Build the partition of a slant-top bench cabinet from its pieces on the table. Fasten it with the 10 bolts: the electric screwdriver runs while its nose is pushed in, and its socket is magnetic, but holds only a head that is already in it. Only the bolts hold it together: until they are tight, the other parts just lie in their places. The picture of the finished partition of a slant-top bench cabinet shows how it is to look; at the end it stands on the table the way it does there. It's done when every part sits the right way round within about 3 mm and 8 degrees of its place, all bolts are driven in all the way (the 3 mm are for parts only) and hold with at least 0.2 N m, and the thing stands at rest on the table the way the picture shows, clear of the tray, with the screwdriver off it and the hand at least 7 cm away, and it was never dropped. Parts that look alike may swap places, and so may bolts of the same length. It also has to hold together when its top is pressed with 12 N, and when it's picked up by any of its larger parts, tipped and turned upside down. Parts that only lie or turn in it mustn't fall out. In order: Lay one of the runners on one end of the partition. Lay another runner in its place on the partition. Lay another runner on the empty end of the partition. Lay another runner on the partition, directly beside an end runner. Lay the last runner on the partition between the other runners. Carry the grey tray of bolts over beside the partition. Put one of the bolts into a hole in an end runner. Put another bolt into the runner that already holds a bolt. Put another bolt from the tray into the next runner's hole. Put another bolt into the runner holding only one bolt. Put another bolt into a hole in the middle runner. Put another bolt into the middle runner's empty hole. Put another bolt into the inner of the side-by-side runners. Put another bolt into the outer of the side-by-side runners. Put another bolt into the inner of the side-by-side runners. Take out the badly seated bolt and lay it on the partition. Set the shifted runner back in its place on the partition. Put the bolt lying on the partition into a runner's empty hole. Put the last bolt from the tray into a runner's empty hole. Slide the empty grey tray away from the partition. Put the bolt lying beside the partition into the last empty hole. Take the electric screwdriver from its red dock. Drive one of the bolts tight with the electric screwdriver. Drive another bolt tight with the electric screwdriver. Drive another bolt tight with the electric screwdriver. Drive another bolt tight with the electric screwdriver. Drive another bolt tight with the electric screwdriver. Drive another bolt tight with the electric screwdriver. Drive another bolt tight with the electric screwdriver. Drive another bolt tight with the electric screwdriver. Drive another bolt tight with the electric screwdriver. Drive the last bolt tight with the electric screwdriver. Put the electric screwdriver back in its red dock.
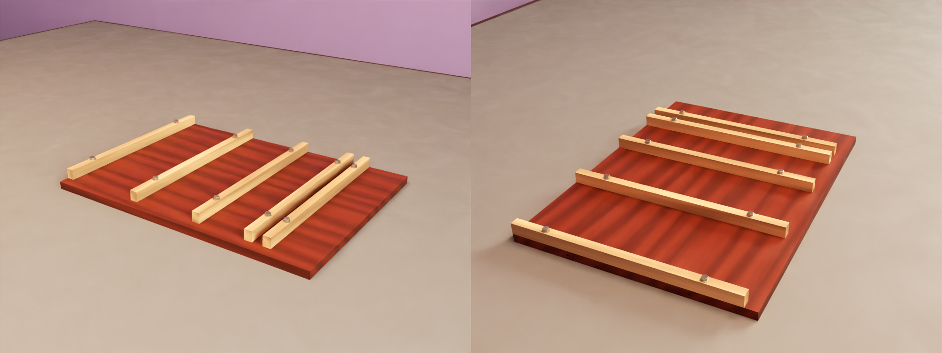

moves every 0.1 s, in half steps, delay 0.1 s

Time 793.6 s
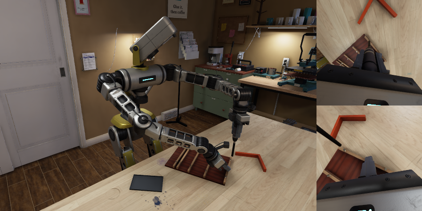C521 R588661449570571511515500401000e481602457 L599625472500600499518500402029e586575543

R494518501
R494524501
R494526501
R492528500
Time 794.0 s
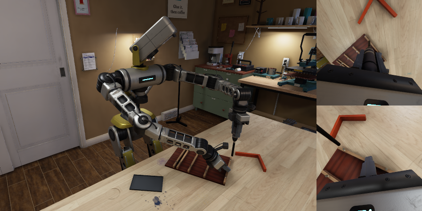C521 R588662449572569511515500401000e481602457 L599625472500600499518499402029e586575543

R492528500
hold
hold
hold
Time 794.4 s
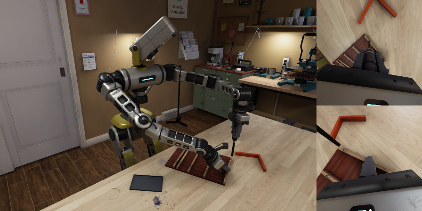C521 R588662449572568511515500401000e482602458 L599625472500600499518499402029e586575543

hold
hold
hold
hold
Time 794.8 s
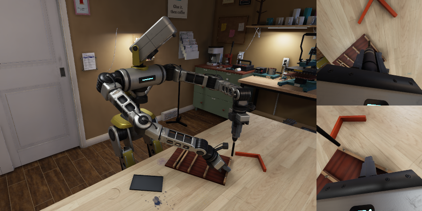C521 R588662449572568511515500401000e482602458 L599625472500600499518499402029e586575543

hold
hold
hold
hold
L502502498
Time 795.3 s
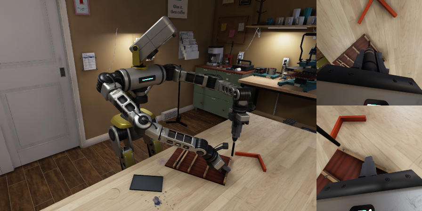C521 R588662449572568511515500401000e482602458 L599625472500600499518499402029e586575543

L499508496
L497514496
L497518494
L497518494
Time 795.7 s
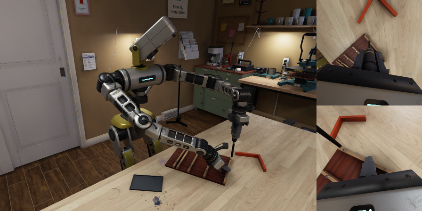C521 R588662449572568511515500401000e482602458 L599626471500600499518499402029e586575542

L498514498
L500508500
L502506500
L502508498
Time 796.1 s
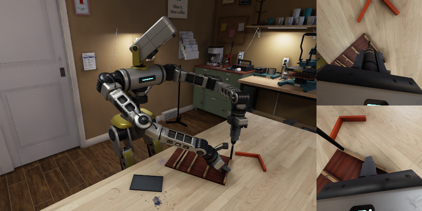C521 R588662449572568511515500401000e482602458 L598629471500600499518499402029e586577542

L502510500
L500514500
L502512500
L502516500
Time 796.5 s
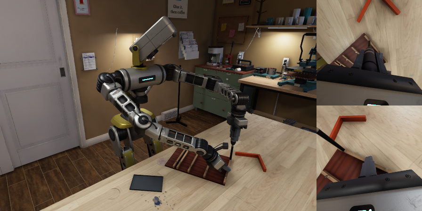C521 R588662449572568511515500401000e482602458 L597630471500600499518499402029e586577542

hold
hold
hold
hold
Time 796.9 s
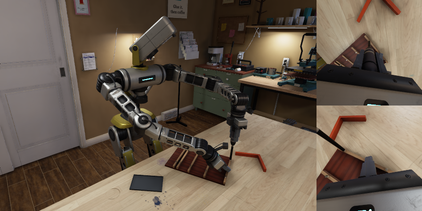C521 R588662449572568511515500401000e482602458 L597631471500600499518499402029e586577542

hold
L504512499
hold
L502512498
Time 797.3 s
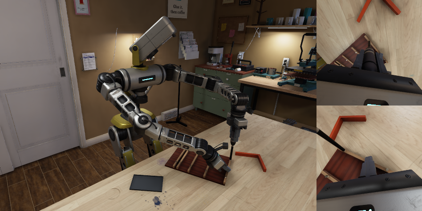C521 R588662449572568511515500401000e482602458 L598631471500600499518499402029e586577542

L502512498
hold
hold
L502512500
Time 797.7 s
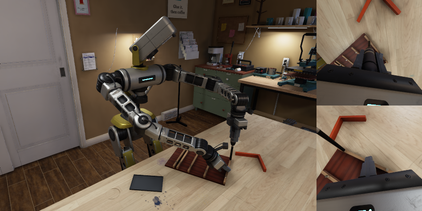C521 R588662449572568511515500401000e482602458 L597631471500600500518500402029e585577542

hold
hold
hold
hold
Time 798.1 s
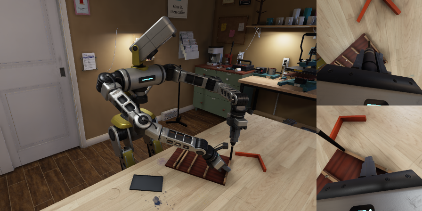C521 R588662449572568511515500401000e482602458 L597631471500600499518499402029e586578542

hold
hold
L504512497
hold
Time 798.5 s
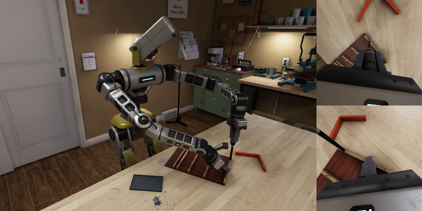C521 R588662449572568511515500401000e482602458 L597631471500600499518499402029e586578542

L502512498
L502512498
hold
L502514500
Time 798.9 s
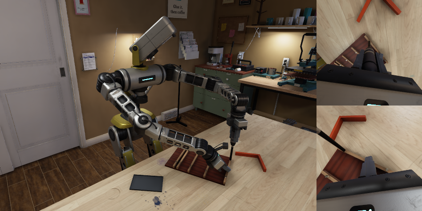C521 R588662449572568511515500401000e482602458 L597632471500600500518500402029e585578542

hold
hold
L502512498
hold
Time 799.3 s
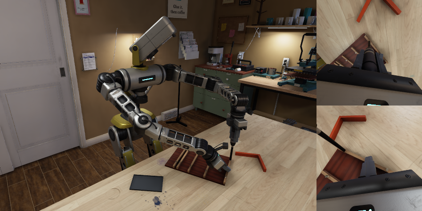C521 R588662449572568511515500401000e482602458 L597632471500600499518499402029e585578542

hold
L504512497
hold
hold
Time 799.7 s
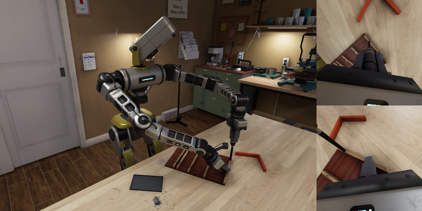C521 R588662449572568511515500401000e482603458 L597632471500600500518500402029e585578542

hold
hold
L502512500
hold
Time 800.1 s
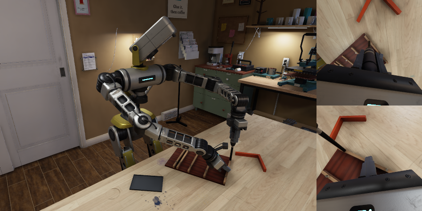C521 R588662449572568511515500401000e482603458 L597632471500600500518500402029e585578542

hold
hold
L502514500
hold
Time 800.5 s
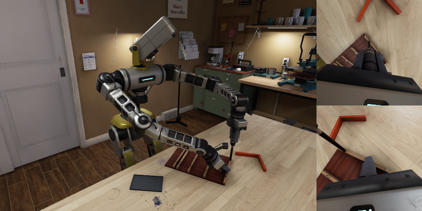C521 R588662449572568511515500401000e482603458 L597632471500600500518499402029e585578542

L502512500
hold
hold
hold
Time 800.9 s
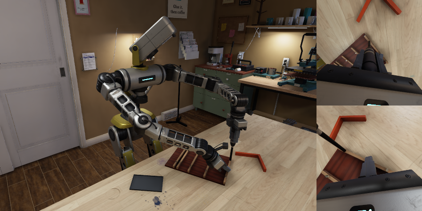C521 R588662449572568511515500401000e482602458 L597632471500600499518499402029e585578542

L504512499
hold
hold
hold
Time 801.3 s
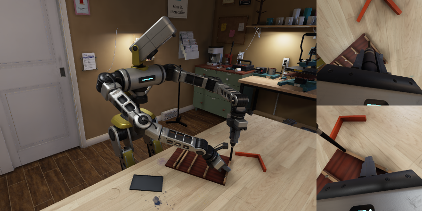C521 R588662449572568511515500401000e482602458 L598632471500600499518499402029e585578542

L504512499
hold
hold
hold
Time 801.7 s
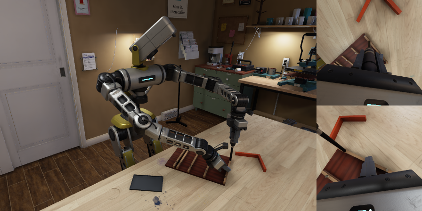C521 R588662449572568511515500401000e482602458 L598633471500600499518499402029e585578542

hold
hold
hold
hold
hold
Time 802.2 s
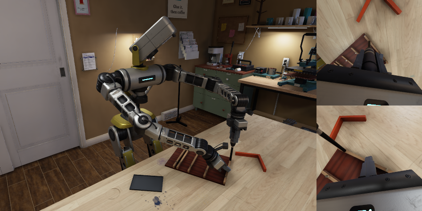C521 R588662449572568511515500401000e482602458 L598633471500600499518499402029e585578542

hold
hold
hold
hold
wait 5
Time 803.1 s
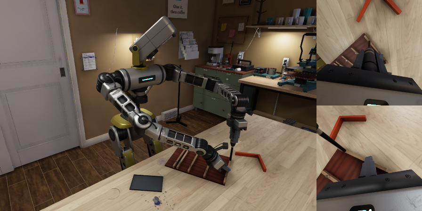C521 R588662449572568511515500401000e482602458 L598633471500600499518499402029e585578542

hold
hold
hold
hold
hold
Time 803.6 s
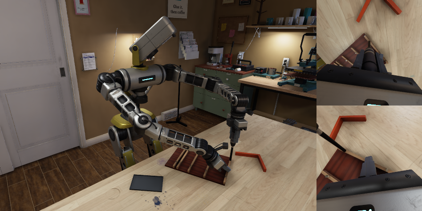C521 R588662449572568511515500401000e482602458 L598633471500600499518499402029e585578542

hold
hold
hold
hold
hold
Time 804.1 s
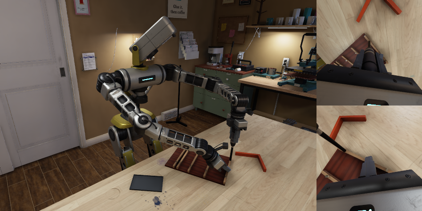C521 R588662449572568511515500401000e482602458 L598633471500600499518499402029e585578542

hold
hold
hold
hold
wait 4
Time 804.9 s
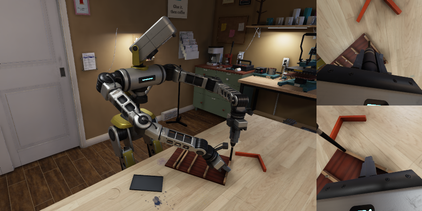C521 R588662449572568511515500401000e482602458 L598633471500600499518499402029e585578542

hold
hold
hold
hold
hold
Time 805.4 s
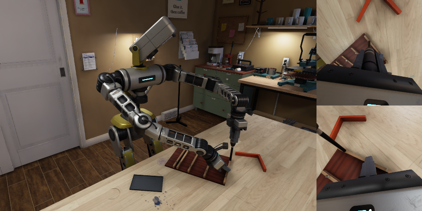C521 R588662449572568511515500401000e482602458 L598633471500600499518499402029e585578542

hold
hold
hold
L504508497
L504502497
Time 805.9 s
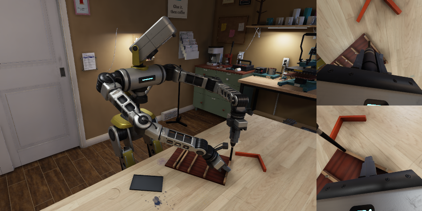C521 R588662449572568511515500401000e482602458 L598632471500600499518500402029e585578542

L503492495
L502476498
R492526500 L496460501
R490518500 L485460509
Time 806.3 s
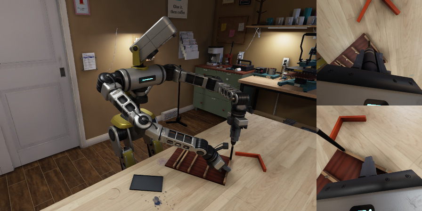C521 R588662449572568511515500401000e482602458 L597627471500600499518499402029e586576543

R492504500 L473474518
R492486502501498506500 L454488527
R485474509500494502500 L441498534
R467472519498486500500 L435504535
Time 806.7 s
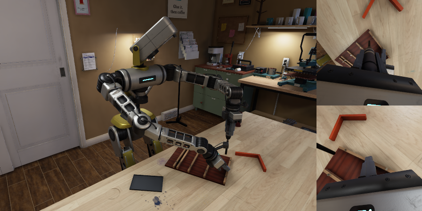C521 R586659450570570513517500402000e479602454 L588624477500600499518499402029e588576549

R448484526500478500500 L443508530
R435496533500472502500 L458510523
R432506536500470500500 L476506515502500502500
R439510532502474500500 L489502506
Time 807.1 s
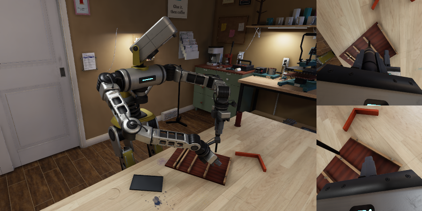C521 R574657457566571525535499406000e466604445 L579626482500600500518500402029e589577553

R454516523502480500500
R474522515500488500500
R487524509500494500500
R494522503
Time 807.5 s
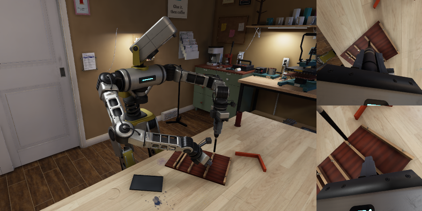C521 R567661460564570531545500411000e461607444 L578626482500600500518500402029e589577553

R496516499
R494520501
R492524502
R492526502
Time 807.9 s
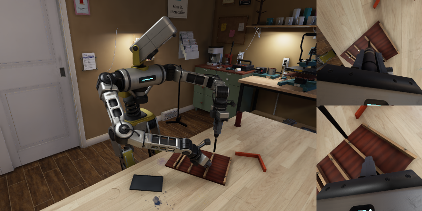C521 R567662460565569532545499411000e461607445 L578626482500600500518500402029e589577553

R492528502
hold
R492528500
hold
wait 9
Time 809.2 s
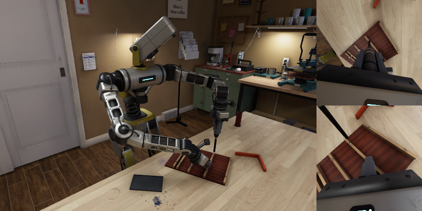C521 R567662461566568532545499411000e461608445 L578626482500600500518500402029e589577553

hold
L498504498
L495510497
L493514495
L493514495
L497510496
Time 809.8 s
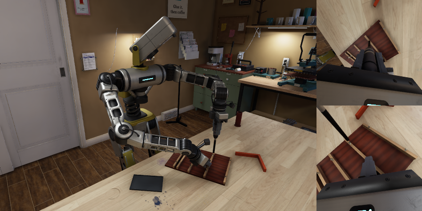C521 R567662461566568532545499411000e461608445 L577628482500600500517500402029e589578552

L502508500
L502508500
L500508500
L500510500
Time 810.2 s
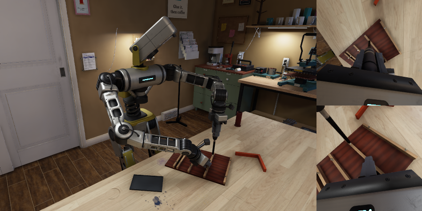C521 R567662461566568532545499411000e461608445 L576629482500600500518500402029e588579552

L502512500
L502512498
L502516498
hold
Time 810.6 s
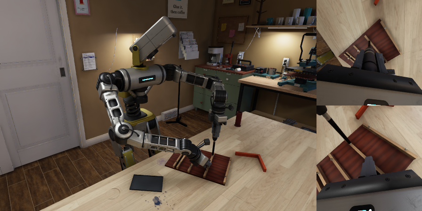C521 R567662461566568532545499411000e461608445 L576631482500600500518500402029e588580552

L500512500
hold
hold
hold
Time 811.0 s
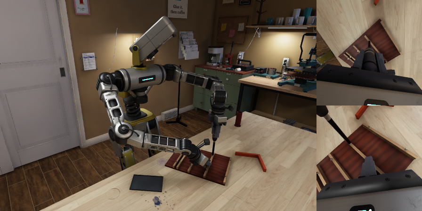C521 R567662461566568532545499411000e461608445 L576631482500600500518500402029e588580552

hold
L502510498
hold
L502512498
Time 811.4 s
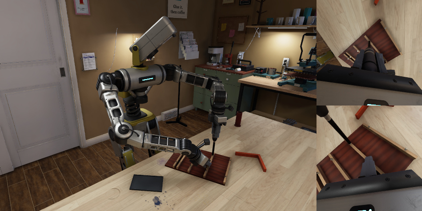C521 R567662461566568532545499411000e461608445 L576631482500600501518500402029e588580552

hold
hold
hold
hold
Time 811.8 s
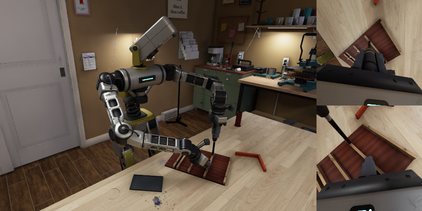C521 R567662461566568532545499411000e460608445 L576631482500600501518501402029e588580552

hold
hold
hold
hold
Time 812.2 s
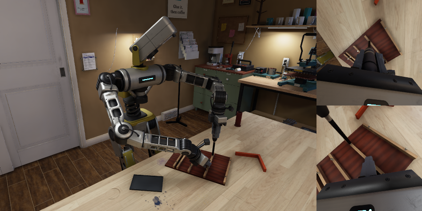C521 R567662461566568532545499411000e460608445 L576631482500600501518501402029e588580552

hold
L502512500
hold
L502512498
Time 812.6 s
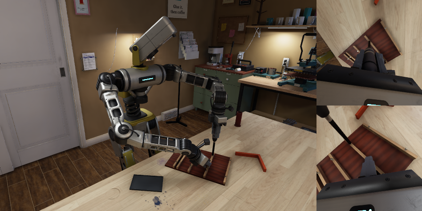C521 R567662461566568532545499411000e461608445 L576632482500600500518500402029e588580552

hold
hold
hold
L502512498
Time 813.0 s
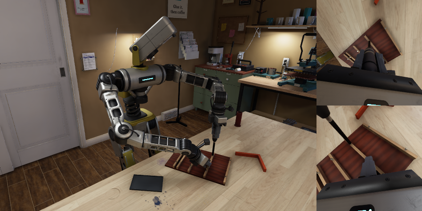C521 R567662461566568532545499411000e461608445 L576632482500600501518501402029e588580552

hold
hold
hold
hold
